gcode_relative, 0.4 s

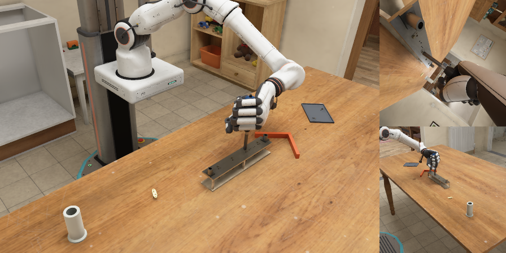R 653 -99 166, -62 -77 -17, 79 -59 -17, 0, tips 49 92 145, 29 60 90, 8 56 92, -14 51 85, -31 49 81. Base. Camera 1228 -779 717, -60 58 -55, 69 73 1

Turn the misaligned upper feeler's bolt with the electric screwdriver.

G91 G1 X-0.2 Y-0.7 Z-1.9
